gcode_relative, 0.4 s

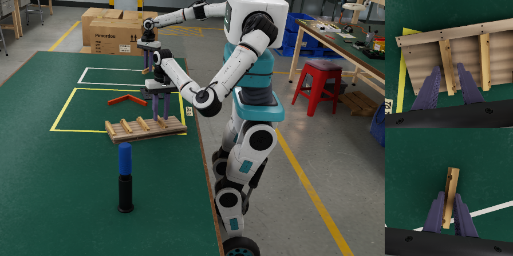R 514 -530 34, 1 0 -100, 92 -39 1, 18. L 394 134 50, 0 0 -100, 91 42 0, 34. Base. Camera 314 1519 724, -4 -89 -46, -100 0 7

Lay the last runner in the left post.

T1 G91 G1 X-17.2 Y61.0 Z24.9 A0.2 B0.2 C-12.5 S0.0
T2 G91 G1 X7.0 Y49.8 Z39.3 A-0.1 B0.3 C-13.0 S39.7
